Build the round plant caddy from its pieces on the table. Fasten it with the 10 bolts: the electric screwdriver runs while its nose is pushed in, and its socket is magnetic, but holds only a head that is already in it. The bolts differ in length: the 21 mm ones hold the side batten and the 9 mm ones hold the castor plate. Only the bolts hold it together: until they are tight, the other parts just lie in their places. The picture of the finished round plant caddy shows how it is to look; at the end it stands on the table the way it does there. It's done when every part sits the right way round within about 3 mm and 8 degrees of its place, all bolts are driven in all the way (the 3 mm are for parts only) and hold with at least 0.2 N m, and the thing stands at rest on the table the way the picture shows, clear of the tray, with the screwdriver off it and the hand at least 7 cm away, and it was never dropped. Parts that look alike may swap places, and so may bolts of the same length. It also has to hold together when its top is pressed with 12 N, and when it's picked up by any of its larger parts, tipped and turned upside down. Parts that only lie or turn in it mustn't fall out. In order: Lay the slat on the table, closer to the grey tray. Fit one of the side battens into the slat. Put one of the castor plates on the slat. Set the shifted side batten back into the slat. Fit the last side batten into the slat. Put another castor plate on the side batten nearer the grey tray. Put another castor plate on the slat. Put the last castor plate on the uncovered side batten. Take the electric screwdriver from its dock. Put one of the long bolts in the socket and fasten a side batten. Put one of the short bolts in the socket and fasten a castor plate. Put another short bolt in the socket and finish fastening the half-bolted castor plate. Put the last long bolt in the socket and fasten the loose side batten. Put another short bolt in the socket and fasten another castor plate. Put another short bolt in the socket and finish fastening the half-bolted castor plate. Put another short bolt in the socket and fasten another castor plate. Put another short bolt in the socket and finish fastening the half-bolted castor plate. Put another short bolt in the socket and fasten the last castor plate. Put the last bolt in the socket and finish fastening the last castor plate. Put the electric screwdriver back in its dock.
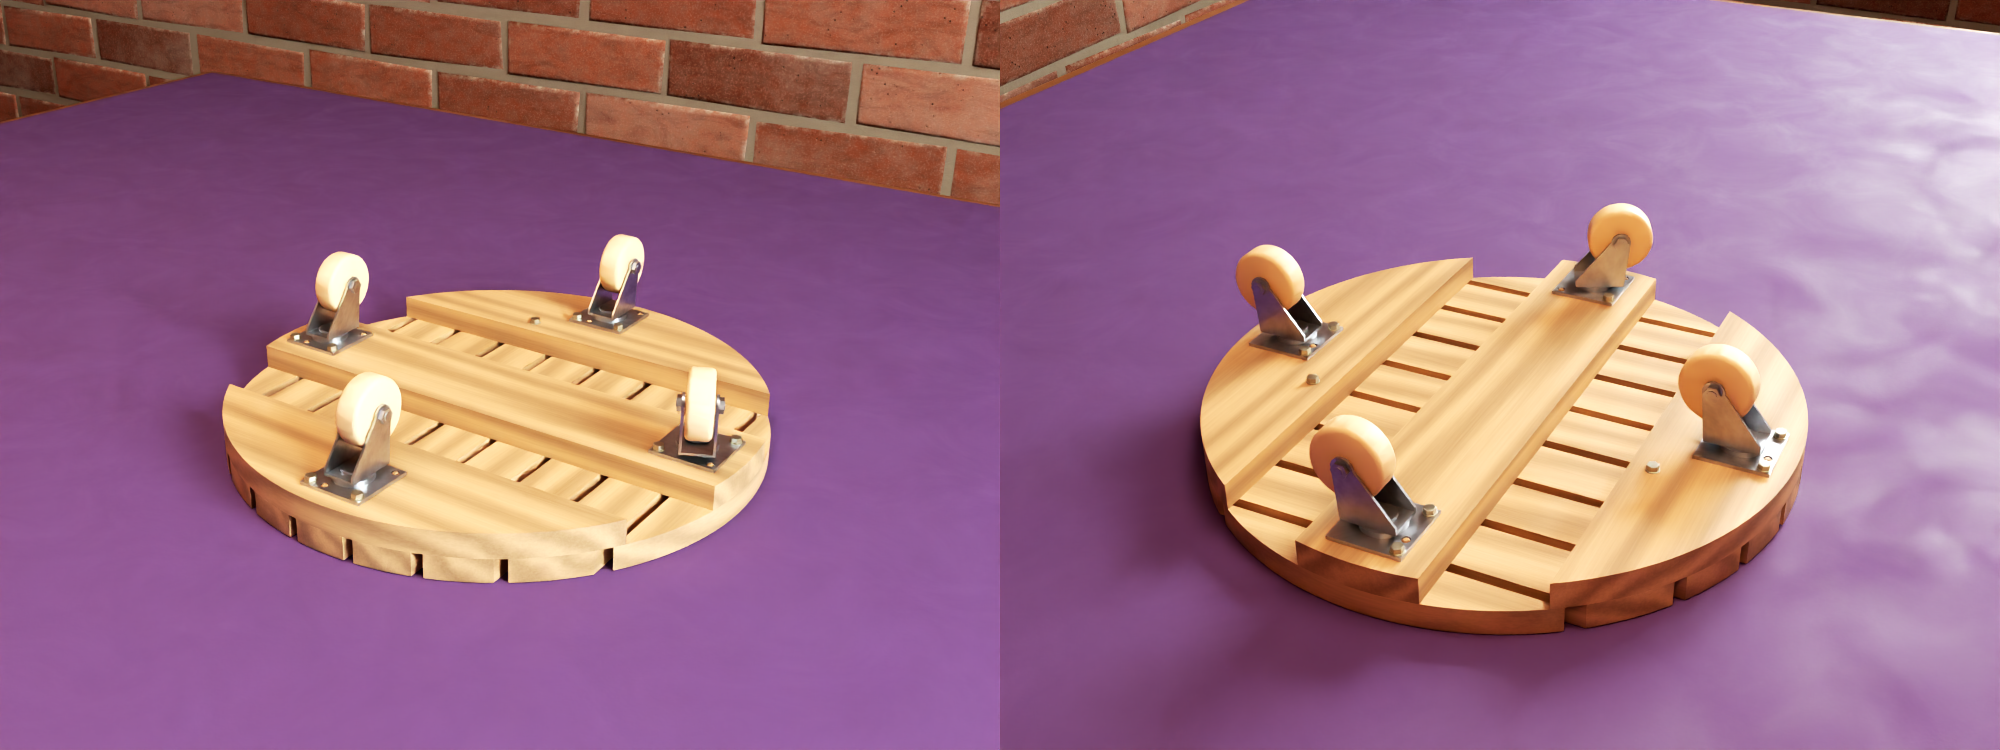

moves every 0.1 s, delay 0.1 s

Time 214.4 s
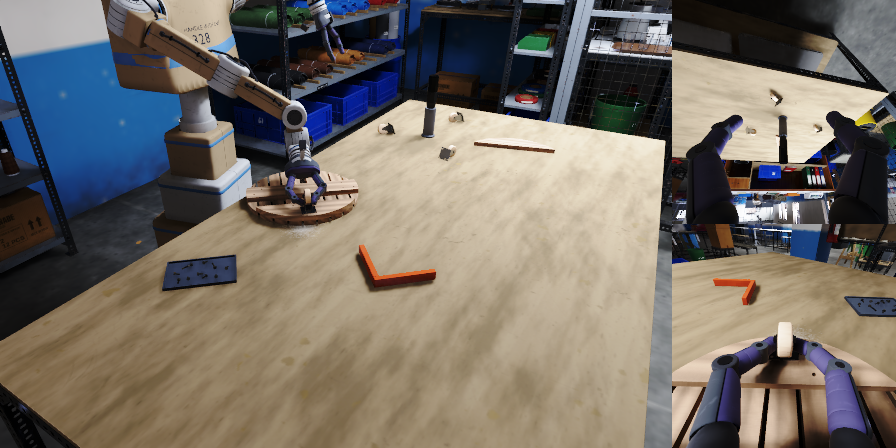C531 R482639511518532407402500481012t500486645i500515645e425576573 L499584687544589485529501596100t500558646i500442647e460507746

hold
Ri500454465
hold
hold
hold
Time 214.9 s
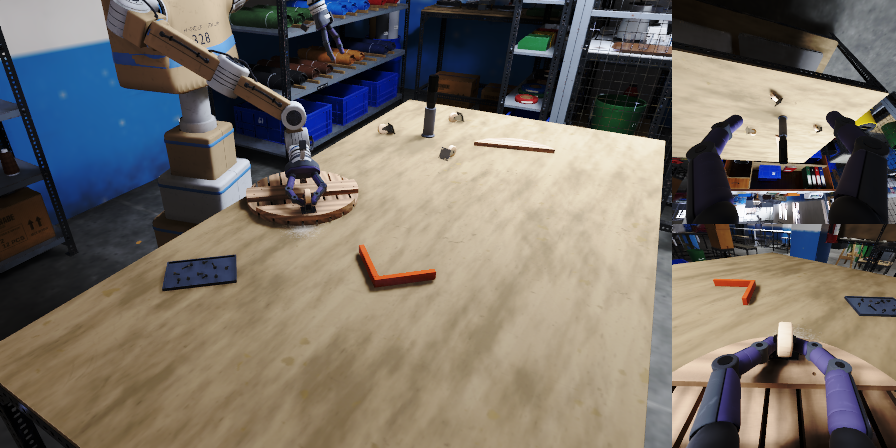C531 R482639511518532407402500481012t500486645i500515645e425576573 L499584687544589485529501596100t500558646i500442647e460507746

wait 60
R497500500501500500500
R497500500502499500500
hold
hold
R498502500
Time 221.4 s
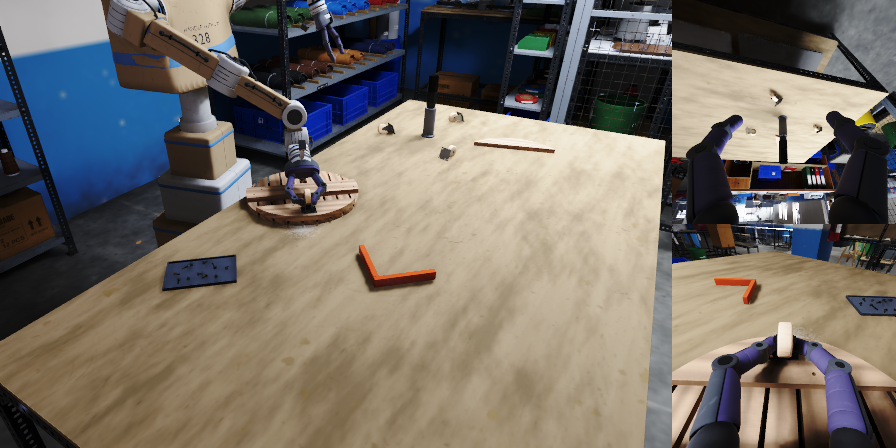C531 R482640511518533408402500481012t500486645i500515645e425575572 L499584687544589485529501596100t500558646i500442647e460507746

hold
R497502499
hold
hold
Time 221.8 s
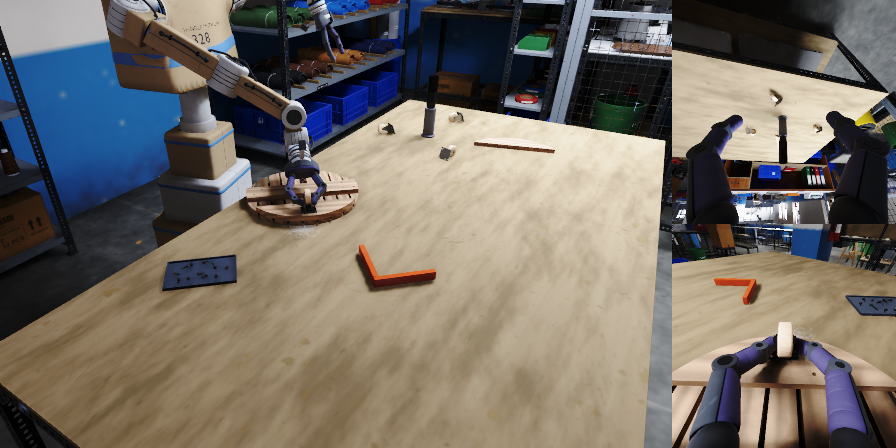C531 R482640511518533407402500481012t500486645i500515645e425576572 L499584688544589485529501596100t500558646i500442647e460507746

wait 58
R498501499502500501500
R497500499
R497500499502499500500
Rt500530483
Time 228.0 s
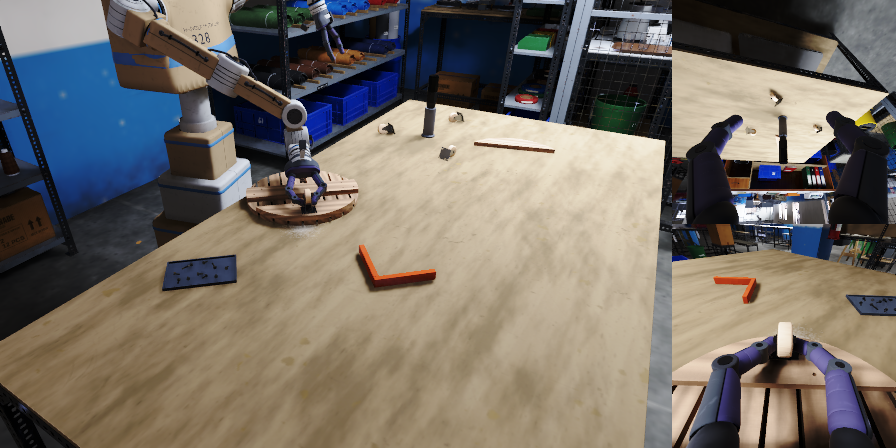C531 R482640511518534408402500481012t500486645i500515645e425575572 L499584687544589485529501596100t500558646i500442647e460507745

R497502499
hold
R497503500i500455466
hold
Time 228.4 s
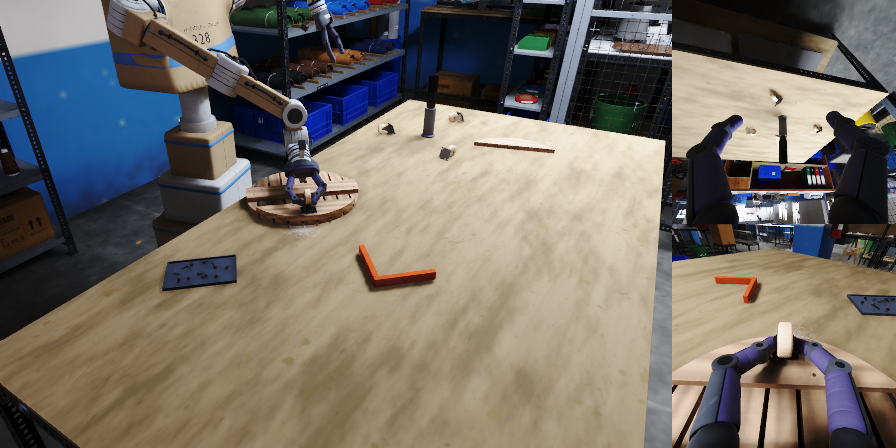C531 R482640511519535408402500480012t500486645i500515645e425575571 L499584688544589485529501596100t500558646i500442647e460507746

hold
hold
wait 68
R497502500
R497501499502500501500
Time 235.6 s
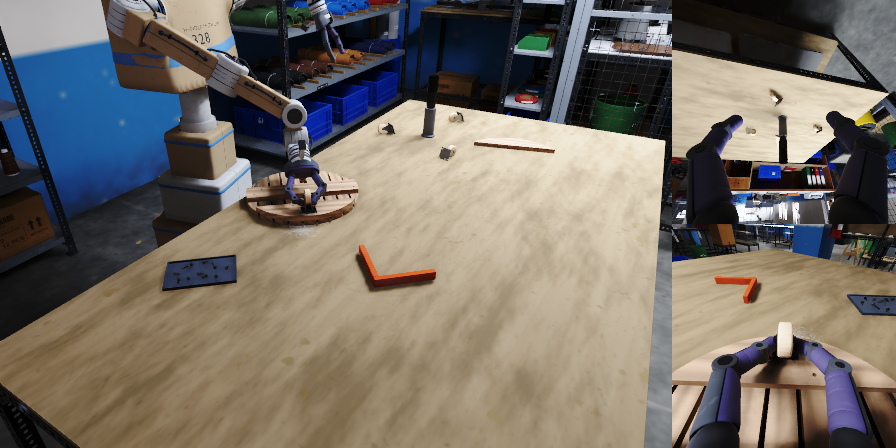C531 R482640511519535408402500480012t500486645i500515645e425575571 L499584688544589485529501596100t500558646i500442647e460507745

R497500499
R497500500502500500500
R497501500
R497502500
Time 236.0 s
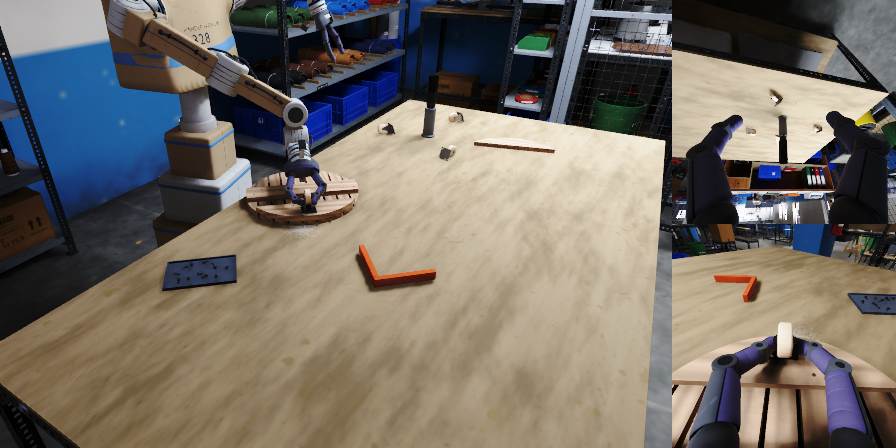C531 R482640511519536409402500480012t500486645i500515645e425574570 L499584687544589485529501596100t500558646i500442647e460507746

R497503500
hold
hold
hold
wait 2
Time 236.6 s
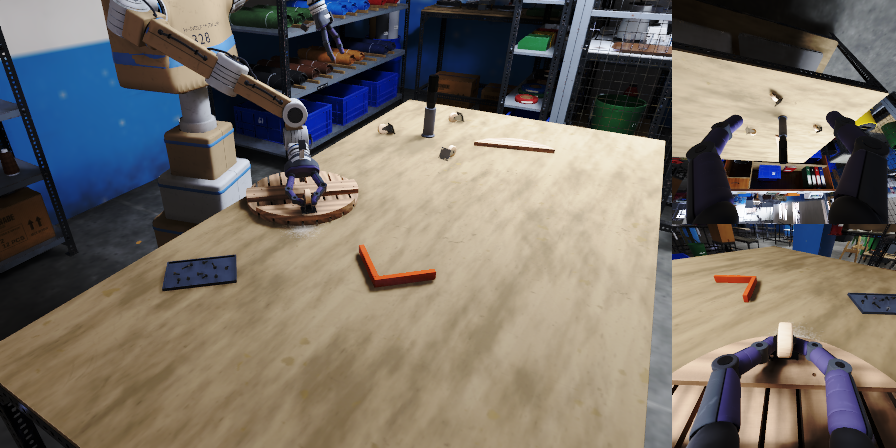C531 R482640511519536409402501480012t500486645i500515645e425574570 L499584688544589485529501596100t500558646i500442647e460507746

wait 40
Ri500455467
hold
hold
hold
hold
hold
hold
hold
hold
hold
hold
hold
hold
hold
hold
hold
hold
hold
hold
hold
hold
hold
hold
R497502500502500501500
R497501500
R497500500502500501500
hold
R497502500
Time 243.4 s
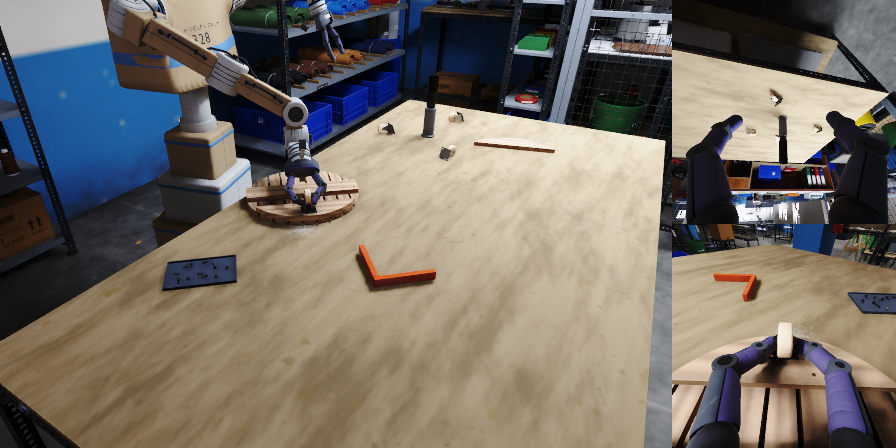C531 R482640511519537409402500480012t500486645i500515645e426573569 L499584687544589485529501596100t500558646i500442647e460507746

hold
R497503500
R497503500
hold
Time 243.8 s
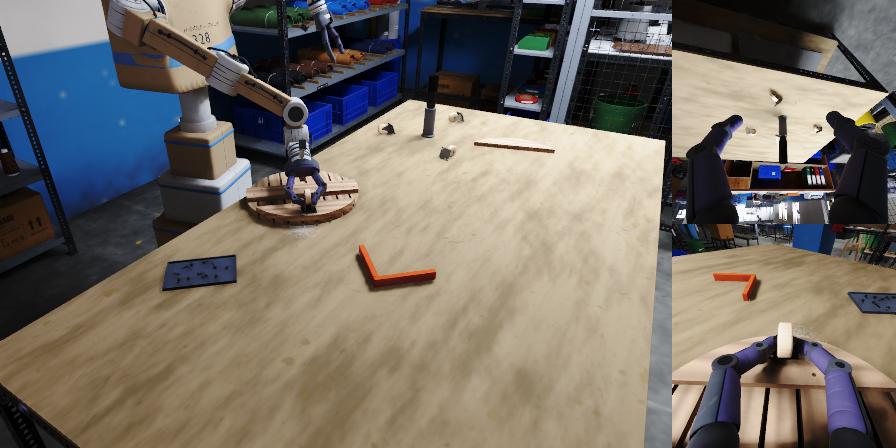C531 R482640511518537409402500480012t500486645i500515645e426574569 L499584688544589485529501596100t500558646i500442647e460507746

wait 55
Rt500531482
hold
hold
hold
hold
hold
hold
hold
hold
hold
R497502501502500501500
R496502501503501501500
R496502502
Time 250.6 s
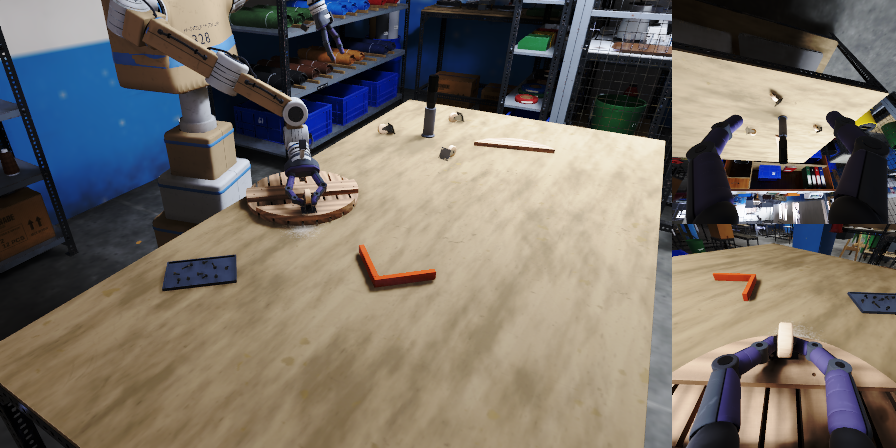C531 R482640511518538409402500480012t500486645i500515645e426573569 L499584687544589485529501596100t500558646i500442647e460507746

hold
R496502501
R497502500
hold
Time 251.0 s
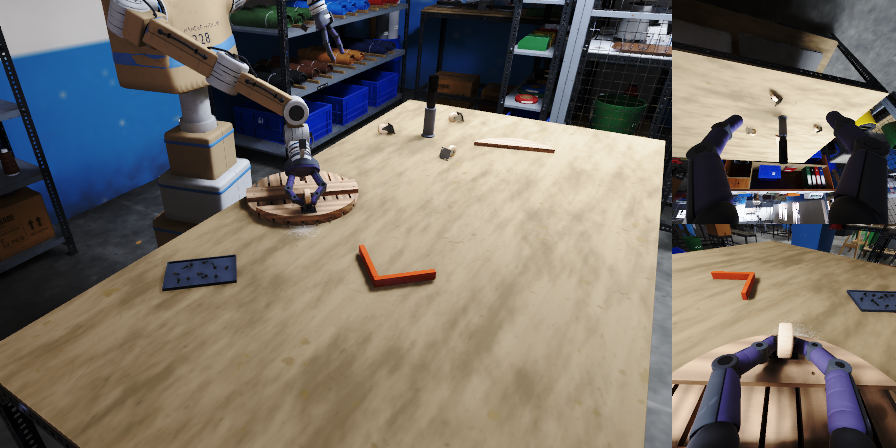C531 R482640511517539410402500481012t500486645i500515645e426573569 L499584687544589485529501596100t500558646i500442647e460507746

R497502501
R497502502
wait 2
R497503501
hold
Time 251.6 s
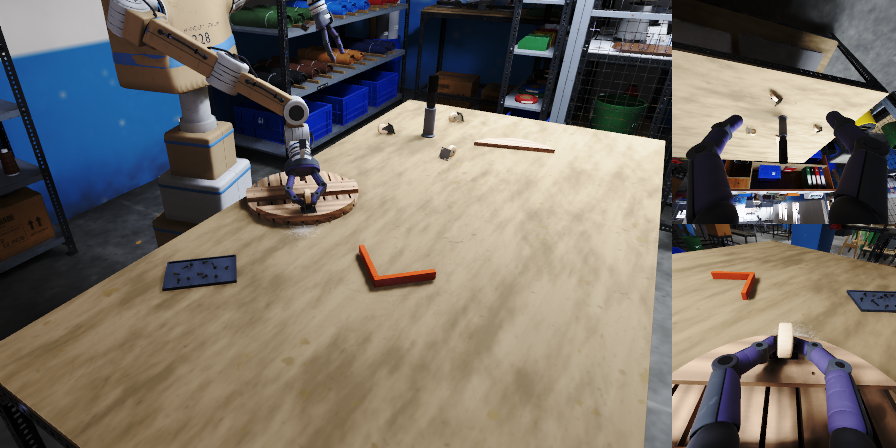C531 R482640511517539410402500481012t500486645i500515645e426573569 L499584687544589485529501596100t500558646i500442647e460507746

hold
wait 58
R497502501
R497501501
R497500501
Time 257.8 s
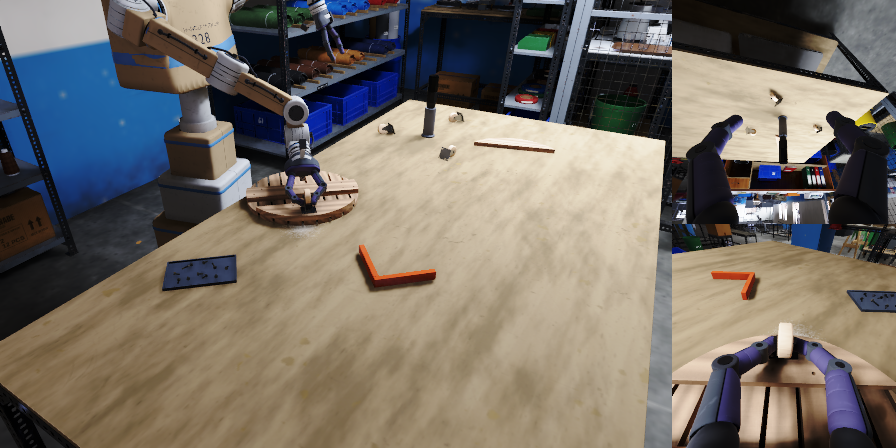C531 R482640511517539410402500481012t500486645i500515645e426573569 L499584687544589485529501596100t500558646i500442647e460507746

R497498501
R497496501
R497495501
R498495501501500500500
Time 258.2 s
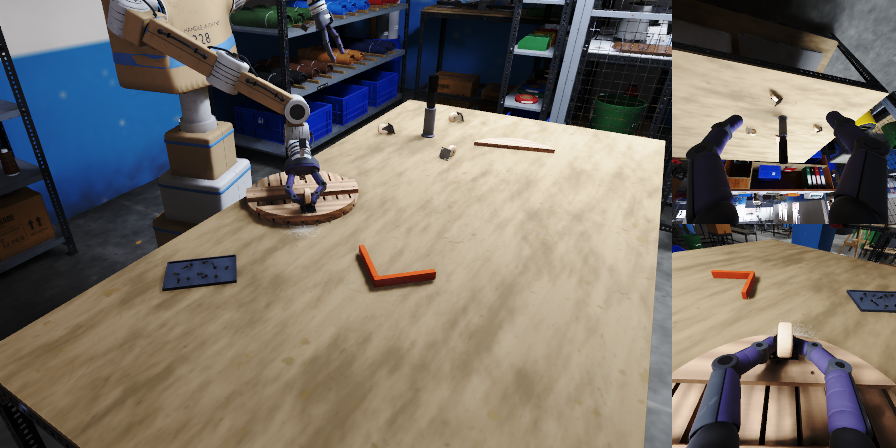C531 R482639512517540410402500481012t500486645i500515645e426572568 L499584687544589485529501596100t500558646i500442647e460507746

hold
hold
hold
hold
hold
hold
hold
hold
hold
hold
hold
hold
hold
hold
hold
hold
hold
hold
hold
hold
Ri500455468
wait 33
R497498500499500500500
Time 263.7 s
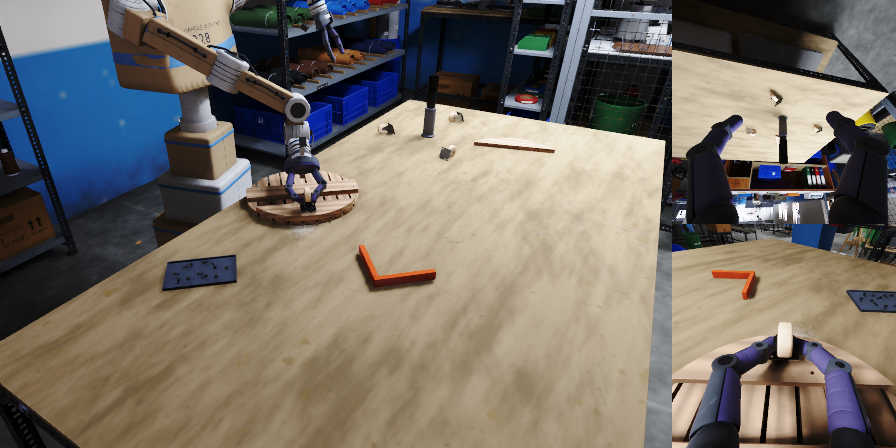C531 R482639512517540410402500481012t500486645i500515645e426571568 L499584687544589485529501596100t500558646i500442647e460507746

R497499499498500500500
R498500499497500499500
R498501500496500499500
R497502500497500499500
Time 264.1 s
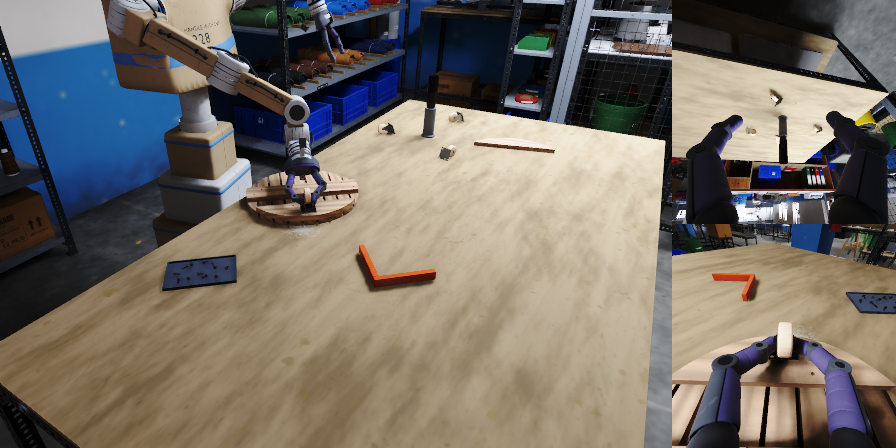C531 R482639511517537409402500481012t500486645i500515645e426573569 L499584687544589485529501596100t500558646i500442647e460507746

R497501499
R497501499
R497501499i500458470
Rt500529482
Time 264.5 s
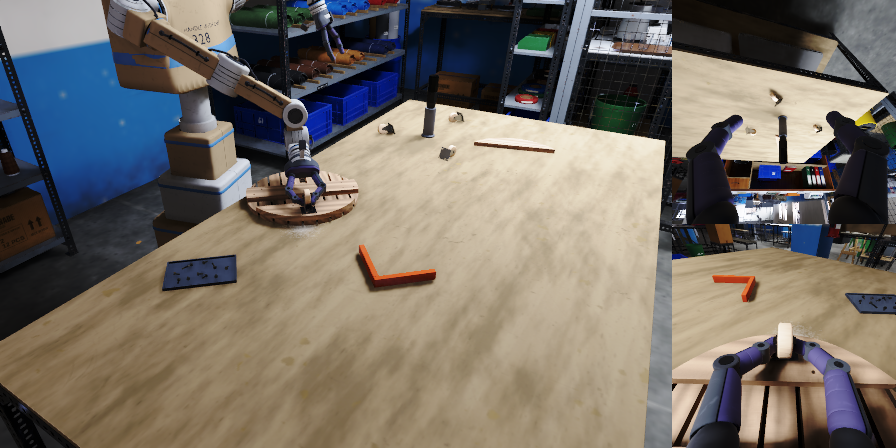C531 R482640512518535408402500481007t500488644i500512645e425575572 L499584688544589485529501596100t500558646i500442647e460507746

R498501499i500459471
hold
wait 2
Ri500459470
hold
